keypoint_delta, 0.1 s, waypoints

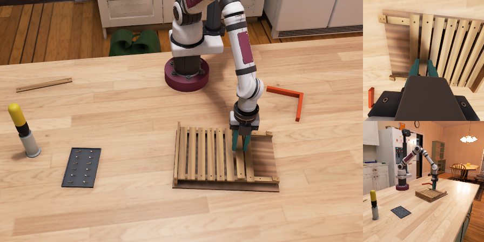R 179 935 751, 0 100 -1, -100 0 5, 22. Camera 995, 0 74 68, 100 0 0

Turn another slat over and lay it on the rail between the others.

R500506500495500500505500500
